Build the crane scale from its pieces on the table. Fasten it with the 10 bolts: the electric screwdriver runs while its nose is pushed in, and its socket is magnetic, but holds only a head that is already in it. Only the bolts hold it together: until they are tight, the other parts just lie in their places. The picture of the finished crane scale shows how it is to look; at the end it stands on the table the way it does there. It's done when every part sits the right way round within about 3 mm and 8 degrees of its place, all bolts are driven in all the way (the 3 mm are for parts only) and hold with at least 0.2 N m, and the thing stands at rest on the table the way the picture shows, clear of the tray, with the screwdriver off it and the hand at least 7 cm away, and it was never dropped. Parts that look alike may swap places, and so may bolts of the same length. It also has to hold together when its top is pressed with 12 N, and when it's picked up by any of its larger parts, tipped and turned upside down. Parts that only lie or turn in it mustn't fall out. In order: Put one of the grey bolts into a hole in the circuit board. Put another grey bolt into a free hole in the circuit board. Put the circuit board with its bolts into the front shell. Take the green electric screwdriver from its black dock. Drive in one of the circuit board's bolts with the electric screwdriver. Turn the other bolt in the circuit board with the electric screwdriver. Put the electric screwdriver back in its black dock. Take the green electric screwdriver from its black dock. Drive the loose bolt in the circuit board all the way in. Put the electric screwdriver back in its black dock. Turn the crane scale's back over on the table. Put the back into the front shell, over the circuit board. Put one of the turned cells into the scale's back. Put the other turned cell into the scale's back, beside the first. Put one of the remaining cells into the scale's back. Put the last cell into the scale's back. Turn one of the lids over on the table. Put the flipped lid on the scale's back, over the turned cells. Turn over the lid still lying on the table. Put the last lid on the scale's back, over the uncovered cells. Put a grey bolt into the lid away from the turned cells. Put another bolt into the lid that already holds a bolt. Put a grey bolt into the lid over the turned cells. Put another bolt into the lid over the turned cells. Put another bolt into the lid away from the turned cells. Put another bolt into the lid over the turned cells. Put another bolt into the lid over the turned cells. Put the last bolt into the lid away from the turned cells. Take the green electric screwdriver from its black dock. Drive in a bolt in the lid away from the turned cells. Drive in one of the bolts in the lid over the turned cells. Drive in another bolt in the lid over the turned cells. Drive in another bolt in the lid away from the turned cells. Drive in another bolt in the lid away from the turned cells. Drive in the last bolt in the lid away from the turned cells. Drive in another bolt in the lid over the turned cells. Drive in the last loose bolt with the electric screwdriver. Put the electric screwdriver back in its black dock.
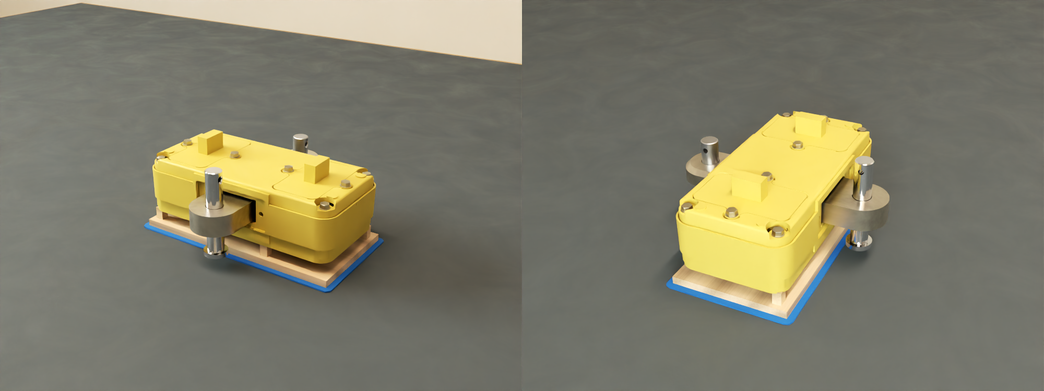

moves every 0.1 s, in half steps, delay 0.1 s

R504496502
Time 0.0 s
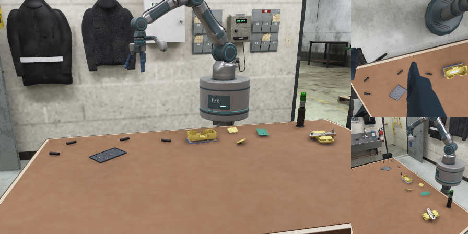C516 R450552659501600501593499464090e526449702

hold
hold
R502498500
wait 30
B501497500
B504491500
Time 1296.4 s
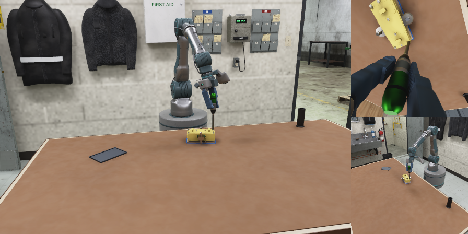C516 R550596613524595479567499574029e511491709

hold
hold
hold
hold
hold
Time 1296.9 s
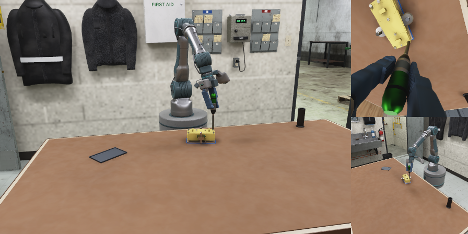C516 R549596613524595479567499574029e511491708

R500510504
hold
hold
hold
hold
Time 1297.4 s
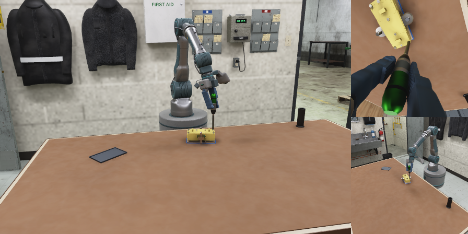C516 R550596613524595479567500574029e511491709

hold
hold
hold
hold
hold
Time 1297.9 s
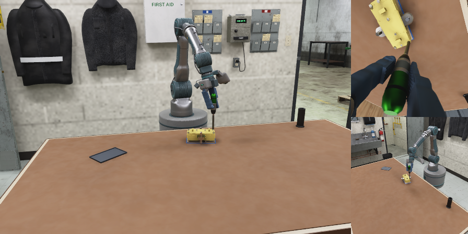C516 R550596613524595479567500574029e511491709

hold
R498506502500498500500
R498502504500494500500
R498500504500492500500
R498498504500492502500
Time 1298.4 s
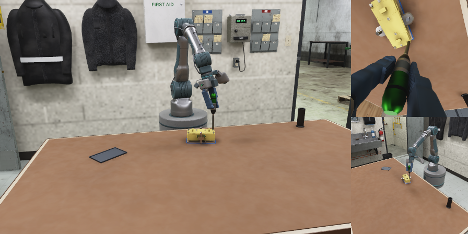C516 R549596613525595479566499575029e511491709

hold
hold
hold
hold
hold
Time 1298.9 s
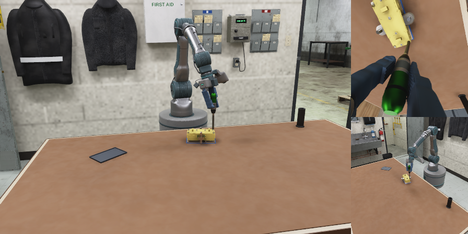C516 R549595614525595480563499577029e511491708

hold
R500502504
R502500504
R502492506
R500480506
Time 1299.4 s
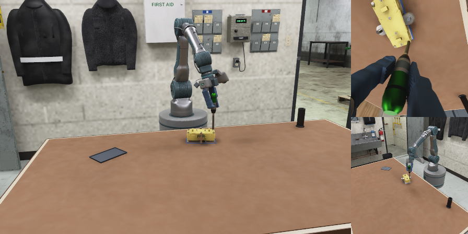C516 R550595614525595480563500577029e511491709

R498474504
R498480504
hold
R500496502
hold
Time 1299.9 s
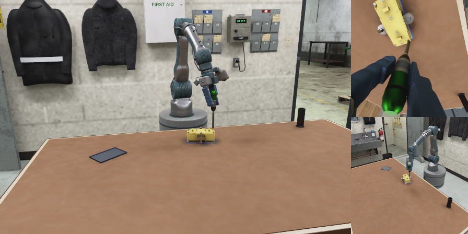C516 R550592614525595480563500577029e510491710

hold
hold
R498494502
R498488504
R496480502
R490470497500502500500
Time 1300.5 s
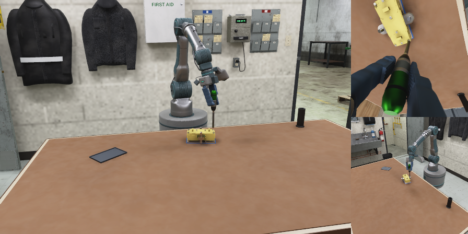C516 R550591614525595480563500577029e510491711

R480466491500506500500
R463472484500514500500
R445482479500520500500
R431490474500522500500
R425494472498524500500
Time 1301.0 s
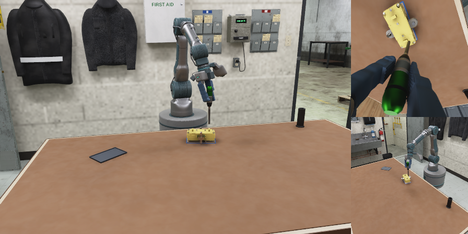C516 R543585611523595479570499572029e509491712

R423496474498526500500
R423496476500526502500
R429496476500524502500
R439496477500522502500
R457496482498516502500
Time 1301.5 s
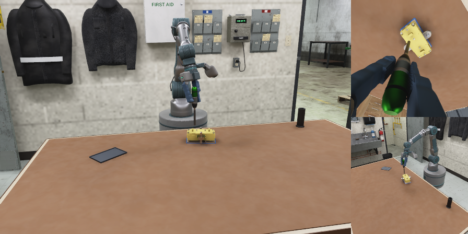C516 R523585603518595475584498554029e506491709

R473496489498510502500
hold
hold
hold
hold
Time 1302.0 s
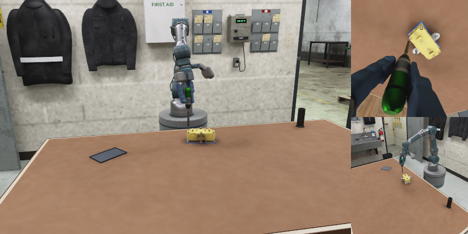C516 R517585600515595472588499547029e506491708

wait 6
R500500502
R500504504
R500508504
R500506502500500500500
R500506502
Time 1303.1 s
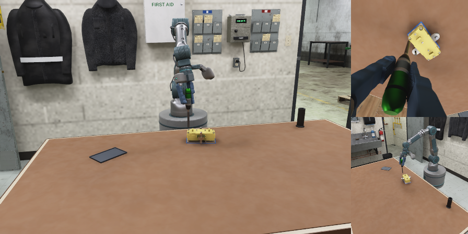C516 R517587600515595473588499547029e506491707

R500508502
R500508502
R498508502
R498508504
R498510504
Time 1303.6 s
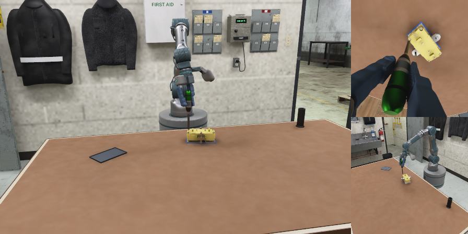C516 R517589600515595473588499547029e506492706

R500508504
R500508504
R500506504
R500506504
R500504502
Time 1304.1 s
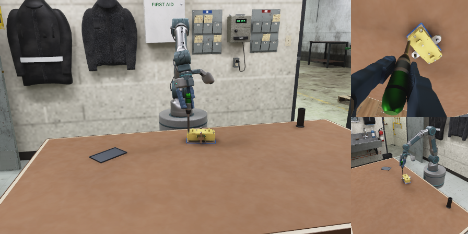C516 R517593600515595473588499547029e506492705

R500502502
R500496502
hold
hold
hold
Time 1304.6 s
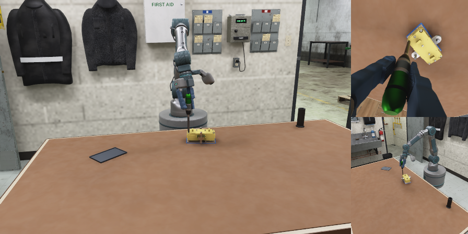C516 R517593600515595473588499547029e506492705

hold
hold
hold
R498498504
hold
R496500502
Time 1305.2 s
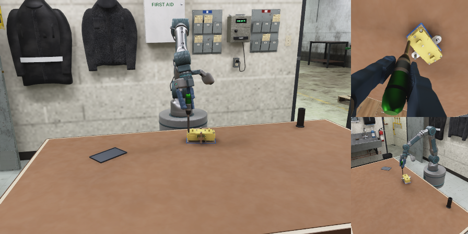C516 R517593600515595473588499547029e506492705

hold
hold
R498500504
R496500504
hold
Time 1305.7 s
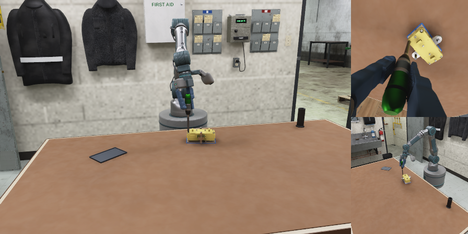C516 R517593600516595472588499547029e506492705

R496498502
hold
hold
hold
hold
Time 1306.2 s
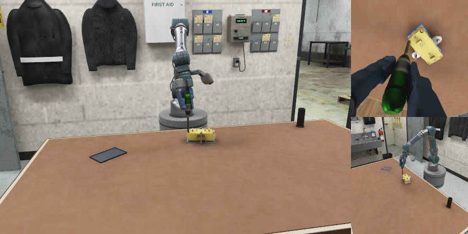C516 R516593600516595473588499547029e506492705

hold
hold
hold
R500500504
R502502504
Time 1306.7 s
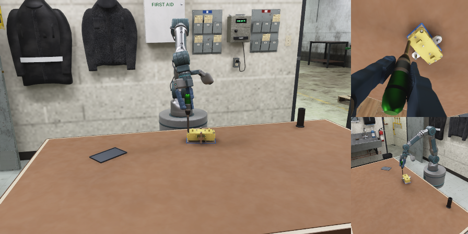C516 R516593600516595472588499547029e506492705

R504504504
hold
R502502504
R500500506
R498502506
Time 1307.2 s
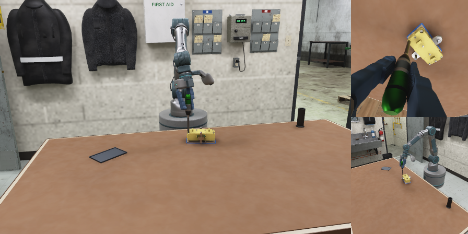C516 R517594601515595472588500547029e506492705

hold
R496504504
R496504502
hold
R496502500
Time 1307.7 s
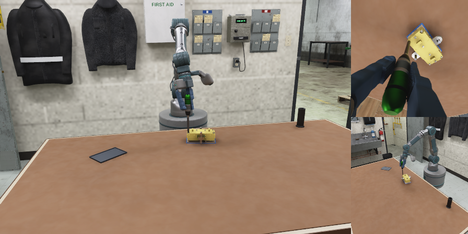C516 R517594601516595472588499547029e506492705

R496504500
R498504498
hold
R502502500
R504502502
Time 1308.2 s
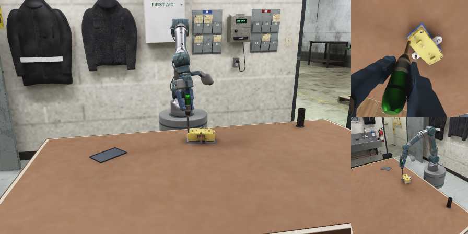C516 R517594600516595473588498547029e506492704

R504504502
R504504504
R502502504
R500502504
R498502504
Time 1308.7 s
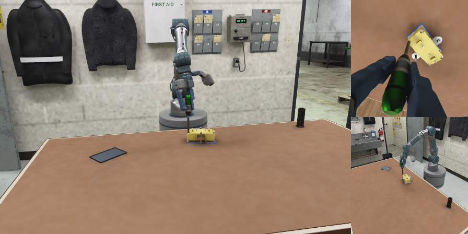C516 R517594600515595472588500547029e506492704

hold
R498502502
hold
hold
hold
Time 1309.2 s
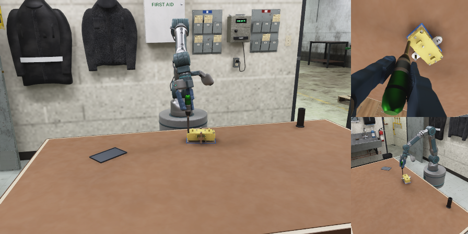C516 R517594600516595472588499547029e506492704

hold
R500506504
R500508504
hold
R498506502
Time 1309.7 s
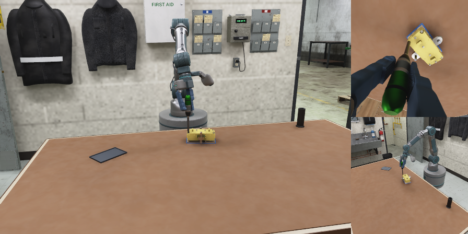C516 R517595601516595472588499547029e506492704

hold
R500508502
hold
hold
R498508502
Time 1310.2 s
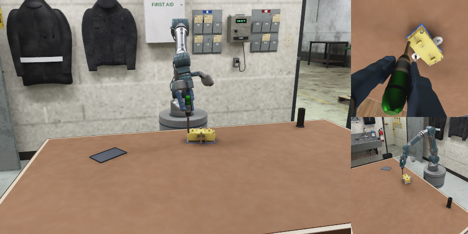C516 R517595600516595472588499547029e506492704

hold
hold
R500508502
hold
hold
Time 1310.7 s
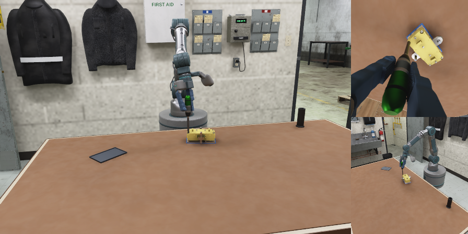C516 R517595600516595472588499547029e506492704

hold
R500508502
hold
hold
hold
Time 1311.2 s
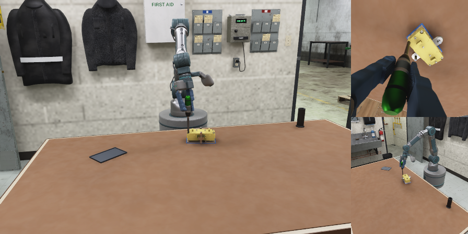C516 R517596600516595472588499547029e506492704

hold
hold
R498508502
hold
hold
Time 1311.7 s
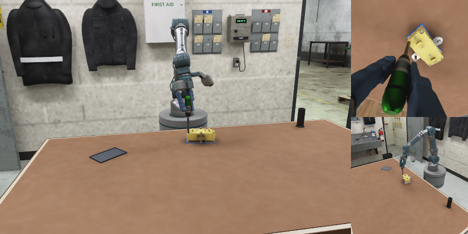C516 R517596600516595472588499547029e506492704

R500508502
hold
hold
R500510502
hold
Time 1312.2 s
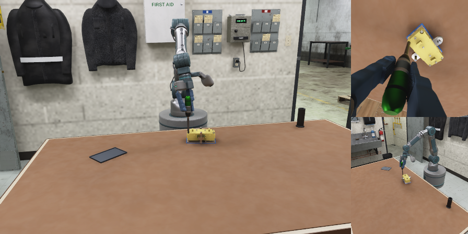C516 R517596600516595472588499547029e506492704

hold
R498508502
hold
hold
hold
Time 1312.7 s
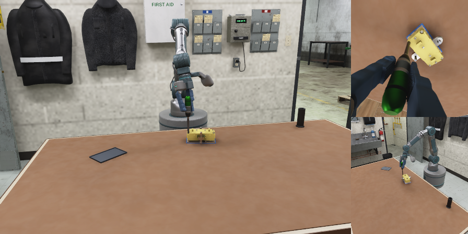C516 R517596600516595473588499548029e506492703

hold
hold
hold
hold
R500510502
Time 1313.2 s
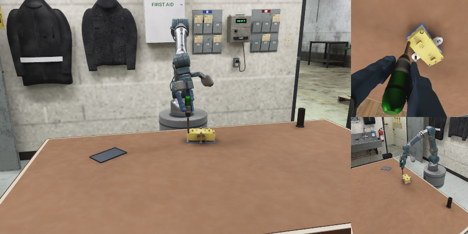C516 R517596600516595472588499547029e506492703

hold
R500508502
hold
hold
hold
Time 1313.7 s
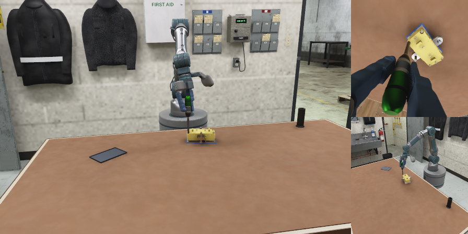C516 R517596600516595472588499547029e506492703

hold
hold
hold
hold
R498508504
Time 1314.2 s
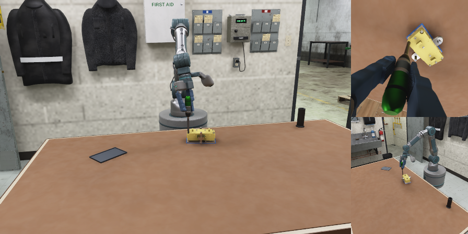C516 R517596600516595472588499547029e506492703

R498504504500496500500
R498500504500494500500
R498498504502492502500
R500498504502494502500
R500498504
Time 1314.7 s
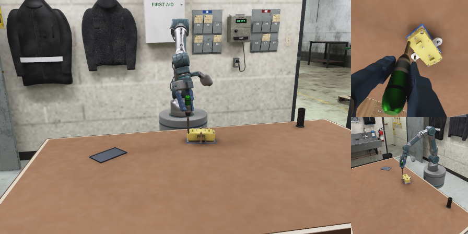C516 R517595601517595473586499551029e505492704

hold
hold
hold
hold
hold
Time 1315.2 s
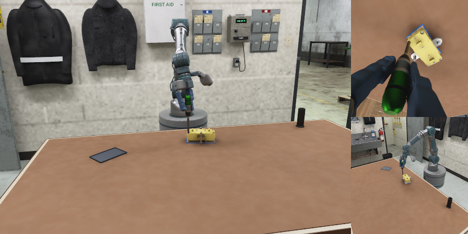C516 R517595601517595473586499552029e505492704

R500502502
R500500500
R500486500
R500472500500498500500
R500472502
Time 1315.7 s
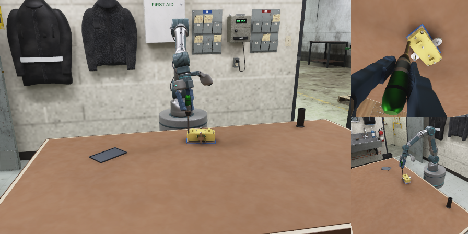C516 R517594600517595474586499552029e506492704

R498484504
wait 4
R500496502
hold
hold
R500496502
hold
hold
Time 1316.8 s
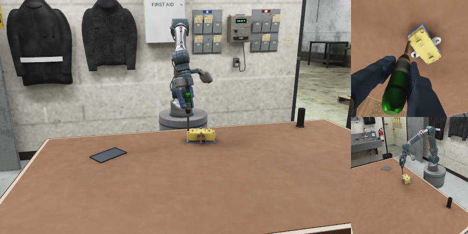C516 R517592600517595474585499552029e505492705

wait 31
R500488504
R500478506
R501470516500502500500
R502472530500504500500
R504480548500506500500
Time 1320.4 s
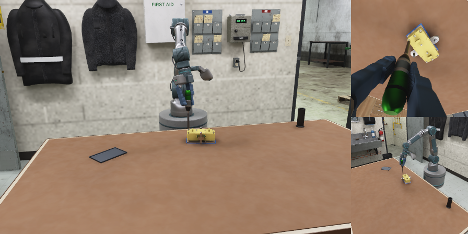C516 R517588602517595474586499552029e506492707

R503488560500508500500
R503494554500508500500
R502496538
R501496520
hold
